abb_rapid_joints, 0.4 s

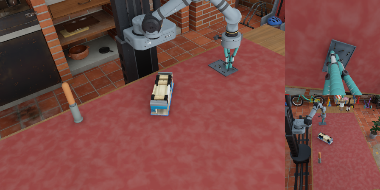R joints 7 -58 48 89 -13 50 -24, 479 309 15, 0 0 -100, 88 -47 0, 9. Torso joints 676. Base. Camera 1436 -639 906, -72 29 -63, 46 88 -13
MoveAbsJ [6.8,-58.0,48.4,89.2,-13.0,49.6,-23.8], vmax, fine, tool0;
g_MoveTo 9.1;
Set_torso [676.3];
Set_base [0.0,0.0,0.0];

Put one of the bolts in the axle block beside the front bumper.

MoveAbsJ [6.2,-57.6,48.4,88.5,-13.2,50.3,-23.9], vmax, fine, tool0;
g_MoveTo 9.0;
